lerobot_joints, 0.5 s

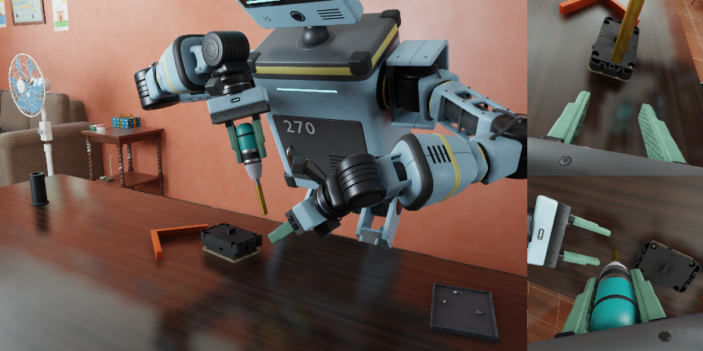R joints 118 10 -73 90 -90 90 53, 496 63 223, 3 30 -95, 45 -86 -25, 35. L joints 97 52 -80 97 -56 60 -67, 493 143 81, -14 -77 -62, -99 12 7, 56. Torso joints 364. Base. Camera 1237 604 414, -80 -55 -25, -57 82 -1
{"right_j1.pos": 118.3, "right_j2.pos": 10.0, "right_j3.pos": -72.6, "right_j4.pos": 89.7, "right_j5.pos": -90.5, "right_j6.pos": 89.6, "right_j7.pos": 53.2, "right_grip.pos": 32, "left_j1.pos": 97.4, "left_j2.pos": 52.0, "left_j3.pos": -79.8, "left_j4.pos": 97.0, "left_j5.pos": -56.0, "left_j6.pos": 59.6, "left_j7.pos": -66.7, "left_grip.pos": 51, "t1.pos": 363.5, "forward.pos": 0.0, "left.pos": 0.0, "turn_left.pos": 0.0}

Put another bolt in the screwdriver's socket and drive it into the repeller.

{"right_j1.pos": 117.6, "right_j2.pos": 10.5, "right_j3.pos": -72.1, "right_j4.pos": 91.4, "right_j5.pos": -91.1, "right_j6.pos": 87.9, "right_j7.pos": 54.6, "right_grip.pos": 0, "left_j1.pos": 107.5, "left_j2.pos": 61.7, "left_j3.pos": -85.7, "left_j4.pos": 99.3, "left_j5.pos": -69.3, "left_j6.pos": 75.3, "left_j7.pos": -49.0, "left_grip.pos": 16, "t1.pos": 364.3, "forward.pos": 0.0, "left.pos": 0.0, "turn_left.pos": 0.0}
